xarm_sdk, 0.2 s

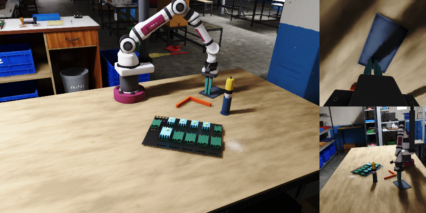R 130 416 17, 0 0 -100, 78 63 0, 6. Camera 1222 -380 621, -80 37 -47, 41 91 2
arm.set_servo_cartesian([129.9, 416.0, 17.3, 179.9, -0.2, 129.0])
arm.set_gripper_position(65)

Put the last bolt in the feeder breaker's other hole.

arm.set_servo_cartesian([129.9, 415.3, 19.8, 179.9, -0.2, 128.9])
arm.set_gripper_position(1)
